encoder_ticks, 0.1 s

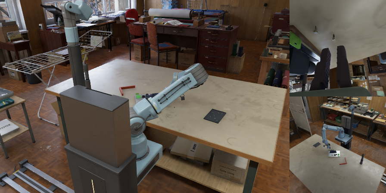R joints 36 63 62 98 -52 71 -120, 549 74 803, -27 36 -89, -74 -67 -4, 13. Torso joints 431. Base. Camera -696 -570 1543, 75 49 -44, 54 -84 -2
2456,2761,2753,3158,1457,2854,683,13,431,0,0,2048

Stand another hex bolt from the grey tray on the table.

2456,2762,2752,3154,1457,2856,679,13,431,0,0,2048
